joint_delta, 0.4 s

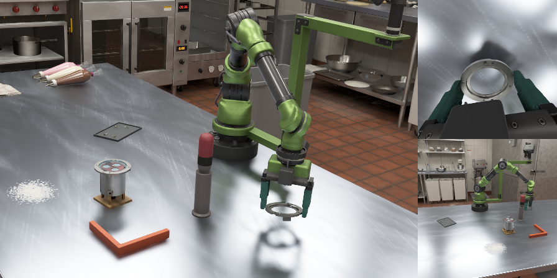R joints -47 40 28 94 -39 61 31, 179 427 47, 0 0 -100, 59 -81 0, 90. Camera 1037 1230 657, -57 -74 -36, -81 59 6

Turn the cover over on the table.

R510580430331517579634495
